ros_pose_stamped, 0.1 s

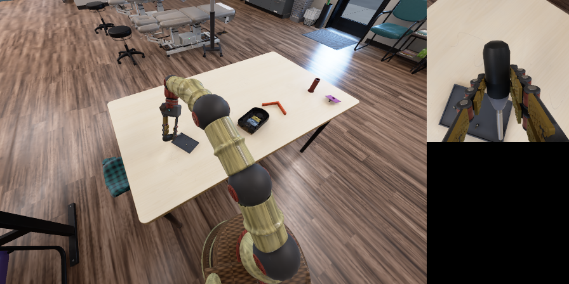R 613 352 110, -52 21 -83, 39 92 -1, 36. Base. Camera 53 186 793, 58 -8 -81, -13 -99 0
pose: {position: {x: 0.6129, y: 0.3515, z: 0.1096}, orientation: {x: -0.190, y: -0.937, z: -0.054, w: 0.287}}
gripper: {position: 0.0356}
base: {forward: 0.0000, left: 0.0000, turn_left: 0.000}

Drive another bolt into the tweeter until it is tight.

pose: {position: {x: 0.6128, y: 0.3516, z: 0.1105}, orientation: {x: -0.190, y: -0.939, z: -0.054, w: 0.281}}
gripper: {position: 0.0000}
